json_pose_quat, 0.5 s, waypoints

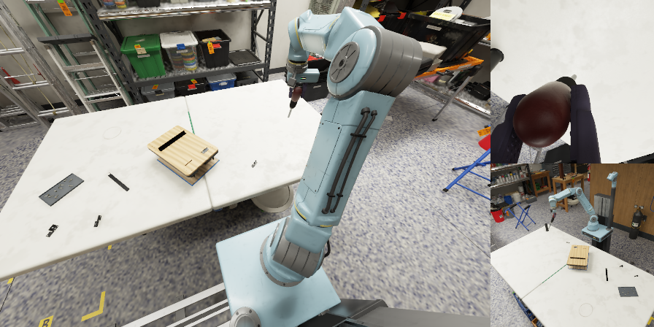R 523 -219 344, -3 -4 -100, 45 89 -5, 34. Base. Camera 11 159 676, 59 -21 -78, -34 -94 0
{"arm": {"position": [0.523, -0.219, 0.344], "rotation": [0.009, -0.232, -0.972, 0.023], "gripper": 0.034}, "base": [0.000, 0.000, 0.000]}

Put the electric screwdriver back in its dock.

{"arm": {"position": [0.498, -0.342, 0.347], "rotation": [0.083, 0.074, -0.989, 0.094], "gripper": 0.026}}
